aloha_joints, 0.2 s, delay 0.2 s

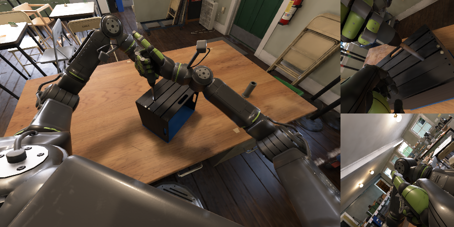R joints 63 2 -66 86 135 -26 16, 365 258 399, -70 70 9, 71 69 17, 0, tips 64 95 80, 22 35 62, 6 32 57, -11 29 54, -28 42 70. L joints 56 50 -31 91 94 -94 -64, 496 274 241, 22 2 -98, 3 100 3, 2, tips 18 -35 106, 19 -60 108, 6 -43 74, -9 -41 66, -22 -39 59. Torso joints 409. Base. Camera 92 28 608, 56 20 -81, 35 -94 0
[0.972, 0.877, -0.538, 1.591, 1.646, -1.638, -1.122, 0.02, 0.018, -0.035, 0.106, 0.019, -0.060, 0.108, 0.006, -0.043, 0.074, -0.009, -0.041, 0.066, -0.022, -0.039, 0.059, 1.096, 0.041, -1.152, 1.500, 2.350, -0.446, 0.285, 0.00, 0.064, 0.095, 0.080, 0.022, 0.035, 0.062, 0.006, 0.032, 0.057, -0.011, 0.029, 0.054, -0.028, 0.042, 0.070, 0.409, 0.000, 0.000, 0.000]

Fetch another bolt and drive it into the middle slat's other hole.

[0.972, 0.877, -0.538, 1.589, 1.646, -1.638, -1.123, 0.02, 0.018, -0.035, 0.106, 0.019, -0.060, 0.108, 0.006, -0.043, 0.074, -0.009, -0.041, 0.065, -0.022, -0.039, 0.059, 1.074, 0.040, -1.145, 1.495, 2.352, -0.454, 0.273, 0.00, 0.064, 0.095, 0.080, 0.022, 0.036, 0.062, 0.005, 0.035, 0.056, -0.012, 0.032, 0.051, -0.028, 0.042, 0.069, 0.409, 0.000, 0.000, 0.000]
